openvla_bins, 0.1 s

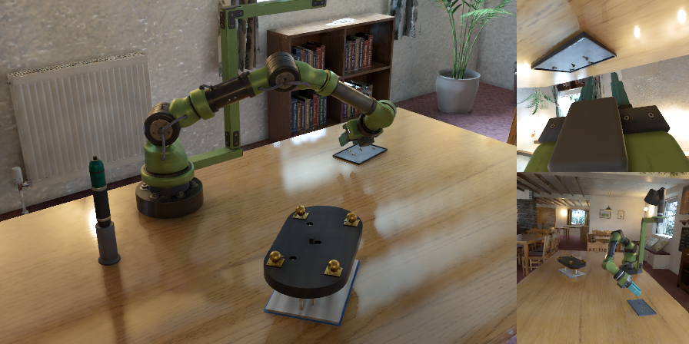R 263 -94 1773, -27 26 93, -94 16 -31, 30. Camera 718, -2 -91 -42

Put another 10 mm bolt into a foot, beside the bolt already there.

130 129 138 132 123 126 81
